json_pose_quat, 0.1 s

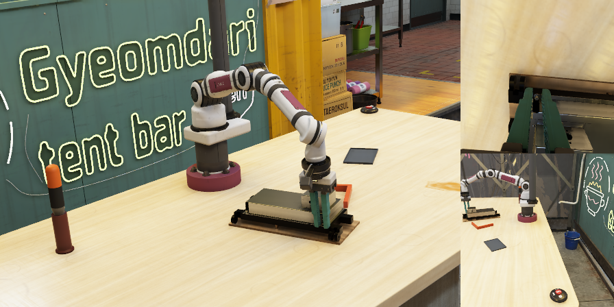R 529 -103 48, -3 12 -99, -95 -30 -1, 13. Camera 1545 -1274 748, -72 63 -31, 67 74 -7
{"arm": {"position": [0.529, -0.103, 0.048], "rotation": [0.041, -0.805, 0.590, 0.050], "gripper": 0.013}}

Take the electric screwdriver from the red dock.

{"arm": {"position": [0.529, -0.104, 0.050], "rotation": [0.040, -0.805, 0.590, 0.049]}}
